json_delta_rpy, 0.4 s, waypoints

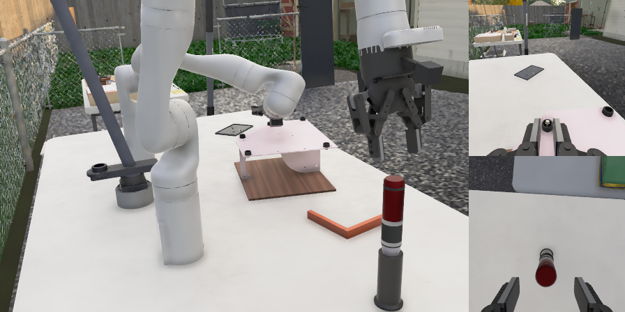R 351 -638 286, 2 -23 -97, -100 -6 0, 60. L 433 58 182, 25 90 -36, 96 -27 -1, 14. Camera -79 -1207 510, 28 91 -32, 95 -31 -6

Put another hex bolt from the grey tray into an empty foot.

{"right": {"position": {"x": -0.1, "y": -0.1, "z": 0.0}}, "left": {"position": {"x": -0.2, "y": -3.0, "z": 1.5}, "rotation": {"roll": 0.1, "pitch": -0.1, "yaw": 0.1}}}
